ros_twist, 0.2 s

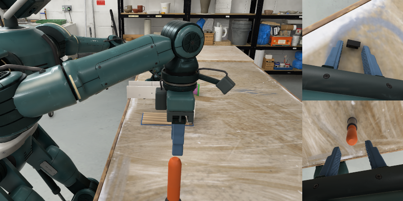R 535 -337 276, 0 0 -100, 1 -100 0, 50. L 391 642 16, -50 50 -71, 71 70 0, 38. Base. Camera 509 -793 560, -5 92 -39, 100 6 0

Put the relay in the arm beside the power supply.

right_twist: {linear: {x: 0.000, y: 0.000, z: 0.000}, angular: {x: 0.00, y: 0.00, z: 0.00}}
right_gripper: {position: 0.050}
left_twist: {linear: {x: 0.000, y: 0.000, z: 0.000}, angular: {x: 0.00, y: 0.00, z: 0.00}}
left_gripper: {position: 0.000}
cmd_vel: {linear: {x: 0.000, y: 0.000}, angular: {z: 0.00}}
